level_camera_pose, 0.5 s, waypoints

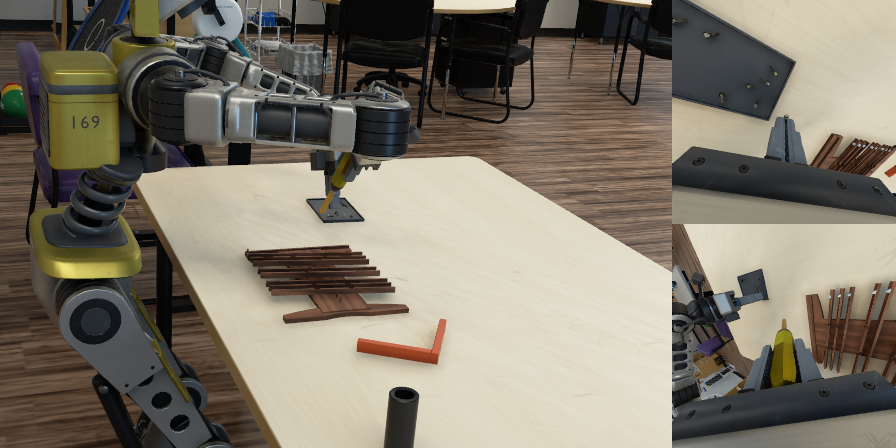R 58 523 1743, -23 77 59, 28 64 -72, 31. L 42 674 1965, 11 95 -28, 47 -30 -83, 2. Base. Camera 1481, 2 34 94, 100 -7 0
R515631686477577559528564428031 L511668741511595472547470417002 B500500500

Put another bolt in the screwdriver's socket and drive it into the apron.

R515631686477577559528564428021 L506667731517589457466465413000
